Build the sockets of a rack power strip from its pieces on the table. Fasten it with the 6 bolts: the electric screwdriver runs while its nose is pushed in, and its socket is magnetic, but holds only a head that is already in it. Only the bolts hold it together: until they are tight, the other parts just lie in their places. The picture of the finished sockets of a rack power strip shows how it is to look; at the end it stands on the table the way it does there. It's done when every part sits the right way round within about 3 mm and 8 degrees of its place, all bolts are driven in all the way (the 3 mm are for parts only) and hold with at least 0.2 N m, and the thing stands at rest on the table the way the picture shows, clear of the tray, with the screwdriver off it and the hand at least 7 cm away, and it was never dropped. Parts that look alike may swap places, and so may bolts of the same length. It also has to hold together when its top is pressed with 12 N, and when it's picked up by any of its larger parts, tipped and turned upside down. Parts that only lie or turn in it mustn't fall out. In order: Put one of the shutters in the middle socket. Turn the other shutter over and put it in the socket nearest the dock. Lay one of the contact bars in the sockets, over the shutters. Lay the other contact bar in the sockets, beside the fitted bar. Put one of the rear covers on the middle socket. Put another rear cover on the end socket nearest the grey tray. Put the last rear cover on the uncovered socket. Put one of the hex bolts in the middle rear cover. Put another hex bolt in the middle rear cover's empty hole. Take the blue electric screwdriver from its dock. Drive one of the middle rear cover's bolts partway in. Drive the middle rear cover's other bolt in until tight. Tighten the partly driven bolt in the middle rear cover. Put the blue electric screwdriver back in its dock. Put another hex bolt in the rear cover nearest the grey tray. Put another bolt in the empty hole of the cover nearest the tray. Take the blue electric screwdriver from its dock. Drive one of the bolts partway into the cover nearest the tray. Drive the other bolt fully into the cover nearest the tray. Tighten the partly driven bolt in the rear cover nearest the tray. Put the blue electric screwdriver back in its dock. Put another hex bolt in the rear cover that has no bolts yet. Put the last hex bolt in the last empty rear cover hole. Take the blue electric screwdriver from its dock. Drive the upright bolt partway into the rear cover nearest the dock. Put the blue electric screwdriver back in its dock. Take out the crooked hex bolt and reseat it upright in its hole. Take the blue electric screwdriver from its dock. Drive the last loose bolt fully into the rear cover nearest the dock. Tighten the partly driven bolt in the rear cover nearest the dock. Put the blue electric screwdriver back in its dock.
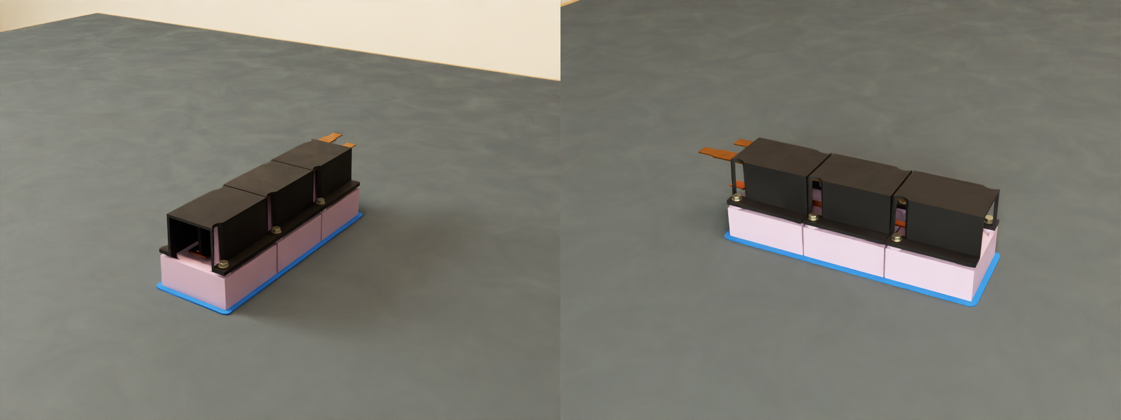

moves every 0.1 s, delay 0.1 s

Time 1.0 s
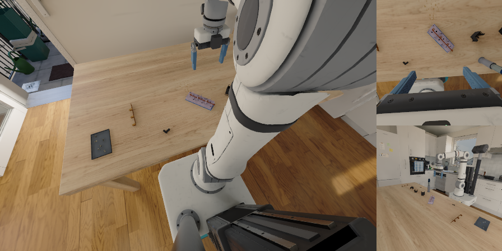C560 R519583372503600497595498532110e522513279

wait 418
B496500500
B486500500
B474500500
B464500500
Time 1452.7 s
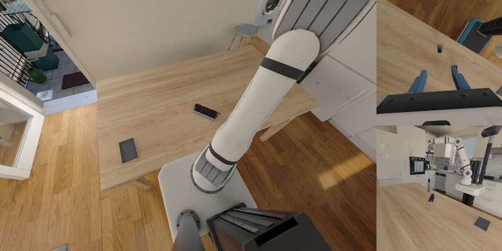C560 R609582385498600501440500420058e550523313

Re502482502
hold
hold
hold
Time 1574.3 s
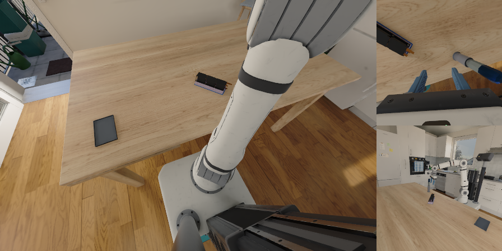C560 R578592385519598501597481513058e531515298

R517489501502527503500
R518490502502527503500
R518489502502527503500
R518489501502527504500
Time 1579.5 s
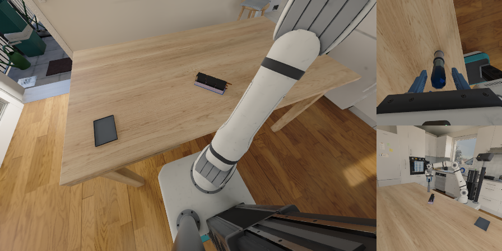C560 R610594386498600498514499401058e551523314

R500504501
hold
hold
R500500500500500500460
R500500500500500500460
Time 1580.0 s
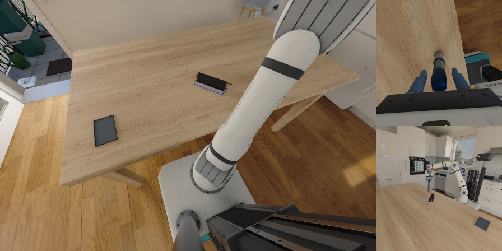C560 R610595386498600499514499401058e551524314

R500500500500500500460
R500500500500500500460
R500500500500500500460
hold
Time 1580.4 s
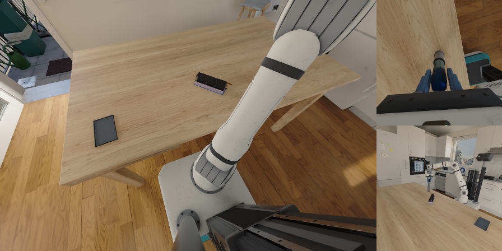C560 R610595386498600499514499401032e551524314

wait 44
R500499499
R500494499e500495500
R500487500e500488500
R500479500e500480500
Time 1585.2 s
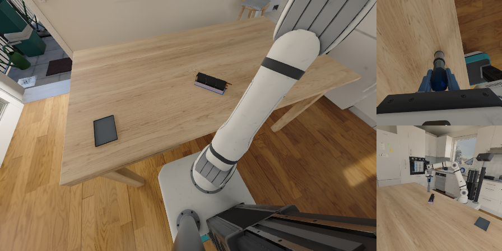C560 R610595386498600499514499401029e551524314

R499473500e500475500
R500469500e500470500
R500466500e500466500
R500465500e501462501
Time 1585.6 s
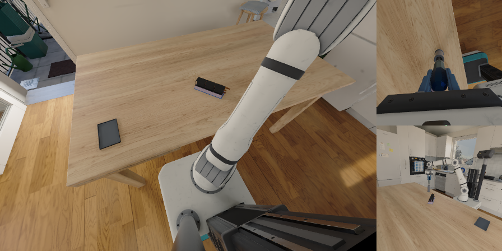C560 R610594386498600498514499401029e551523314

R500465500e501458501
R500467500e502455502
R500471500e502455503
R500475500e503456503
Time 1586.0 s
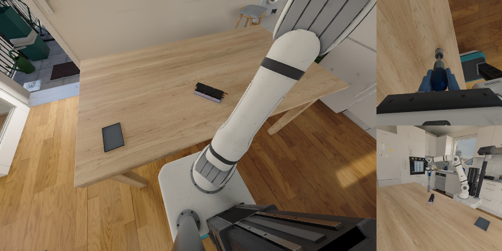C560 R610589386498600499514499401029e550523313

R500481500e503460504
R501488500e503468504
Re503477504
R500498500
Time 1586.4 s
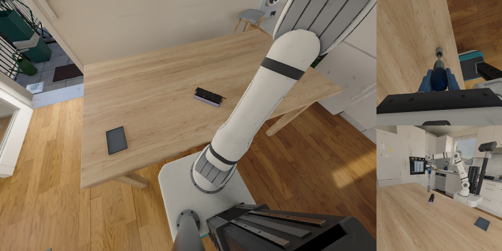C560 R610591386498600499514499401029e550523313

hold
hold
hold
hold
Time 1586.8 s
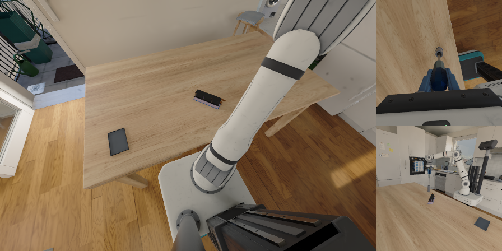C560 R610595386498600498514499401029e551523314

hold
hold
R500499500
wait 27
R498499500
R492500500500502500500
R482502500500504500500
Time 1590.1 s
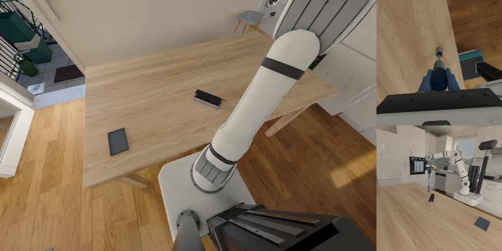C560 R609595386498600499514499401029e551523314

R470504499500508500500
R461505499500510500500
R453506499500512501500
R450508499500513501500
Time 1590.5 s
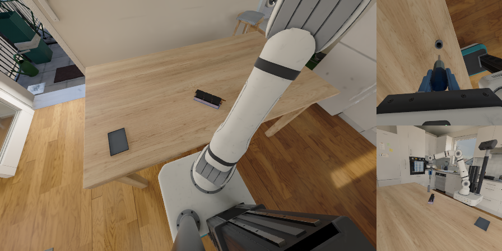C560 R596597386498600499502499400029e545521311

R449509499500513501500
R449508499500513500500
R449508500500513500500
R449509500500513501500
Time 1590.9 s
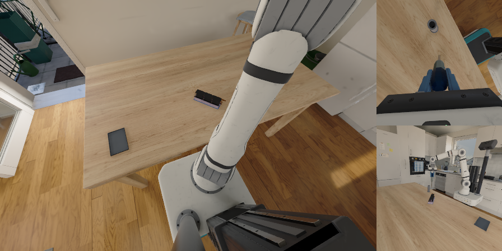C560 R574601385497600500482499402029e536517305

R450510500500513501500
R450510500500513501500
R450510500501512501500
R454510499501512500500
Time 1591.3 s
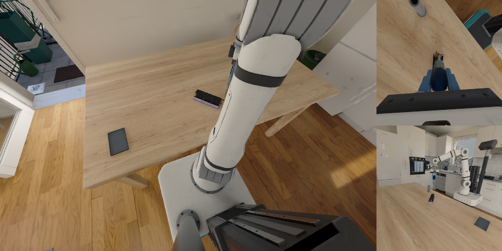C560 R553606385497600500464499407029e529516302

R460510499500511500500
R469513500500508501500
R481516501500505501500
R492517502
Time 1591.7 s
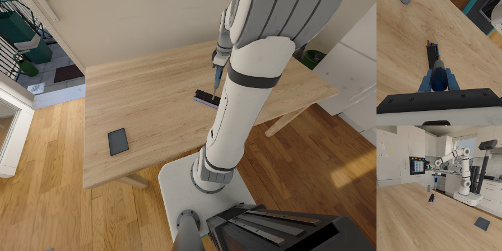C560 R537612385497600502451500413029e526515301

R497515502
R500511502
R500505501
R501502501
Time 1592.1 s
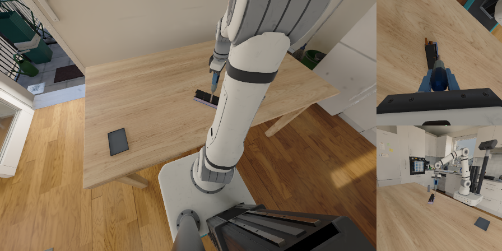C560 R536618386496600502450500413029e525516304

hold
hold
R500499499
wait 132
R501501503
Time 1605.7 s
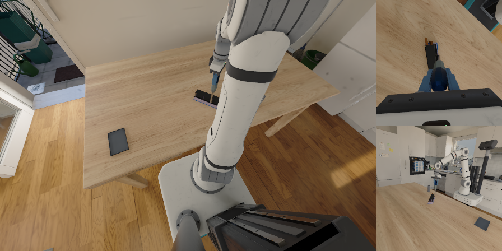C560 R536618386496600502450500413029e525516305

R504504507
R505505509500500499500
R504503505
hold
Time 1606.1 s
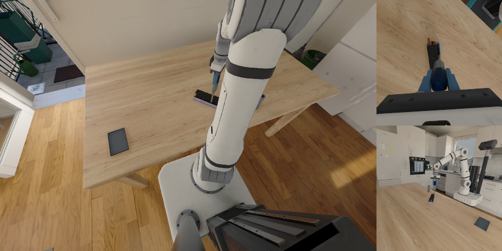C560 R538620389497600501450500413029e526517308

R500499500
hold
hold
hold
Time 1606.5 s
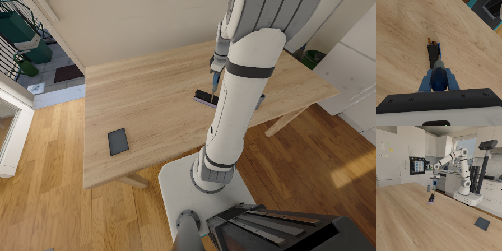C560 R538620389497600502450500413029e526517308

hold
hold
hold
hold
hold
hold
hold
hold
hold
R501499500
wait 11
R500500500
R500502501499500500500
R500502501
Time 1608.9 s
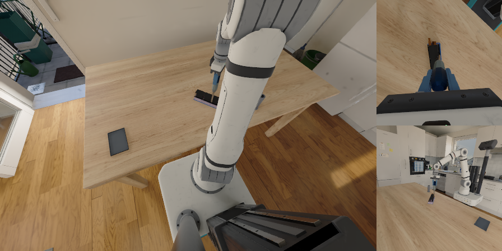C560 R538620389497600502450500413029e526517308

hold
hold
hold
hold
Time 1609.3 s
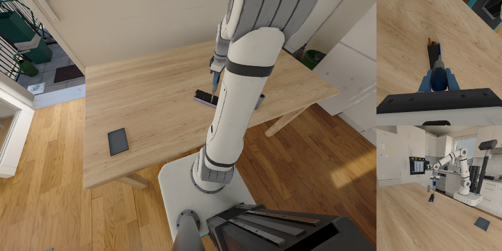C560 R538621389497600501450499413029e526518310

hold
hold
hold
hold
hold
hold
hold
hold
R500500500
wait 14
R500502500
R500507500e500506500
R500510500
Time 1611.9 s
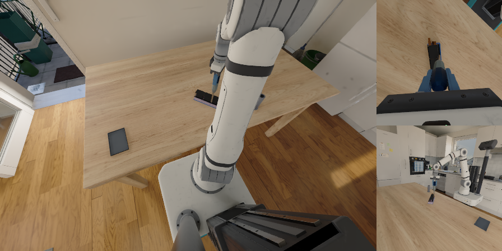C560 R538621390497600501450499413029e526518310

R500508500e500508500
hold
hold
hold
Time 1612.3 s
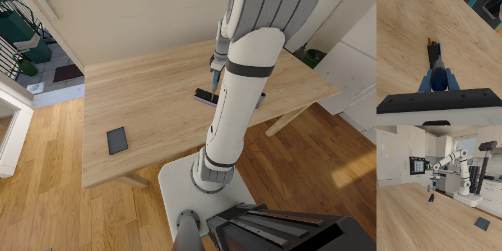C560 R538620390497600501450499413029e526517310

hold
hold
hold
hold
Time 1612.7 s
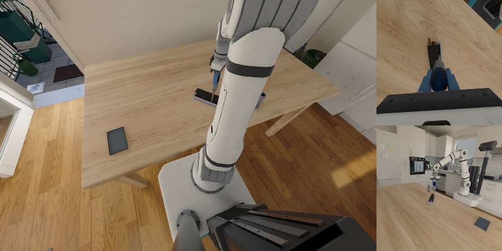C560 R538620390497600501450499413029e526518310

hold
hold
hold
hold
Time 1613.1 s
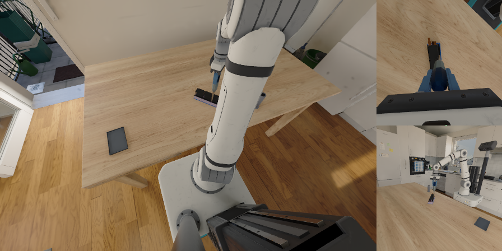C560 R538620390497600501450499413029e526518310

hold
hold
hold
hold
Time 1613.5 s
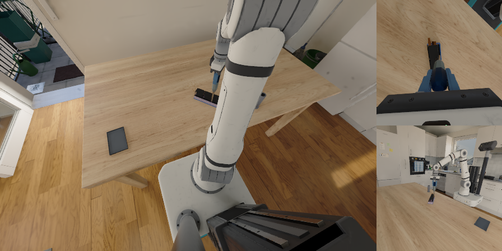C560 R538620390497600501450499413029e526518310

hold
hold
hold
hold
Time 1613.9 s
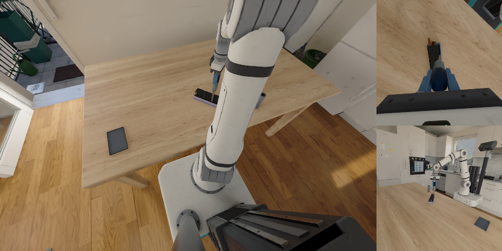C560 R538620390497600501450499413029e526518310

hold
hold
hold
hold
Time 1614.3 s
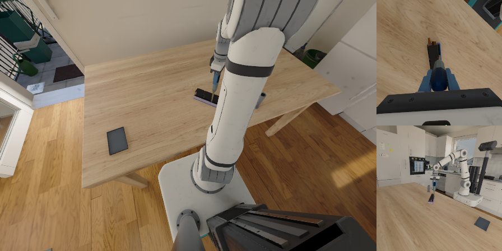C560 R538620390497600501450499413029e526518310

hold
hold
hold
hold
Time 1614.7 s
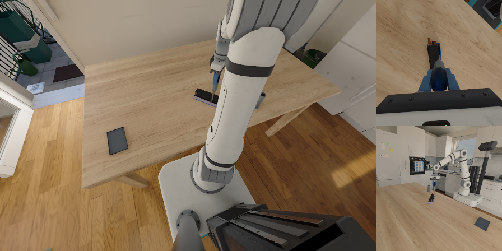C560 R538620390497600501450499413029e526518310

hold
hold
hold
hold
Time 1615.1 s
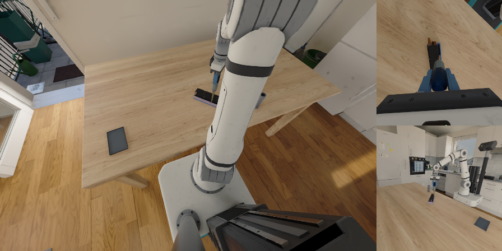C560 R538620390497600501450499413029e526518310

hold
hold
hold
hold
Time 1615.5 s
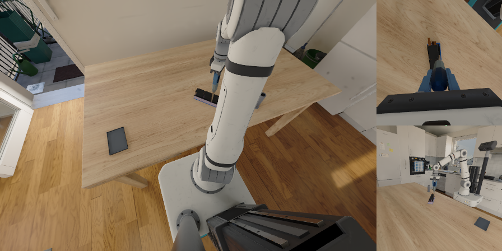C560 R538620390497600501450499413029e526518310

hold
hold
hold
hold
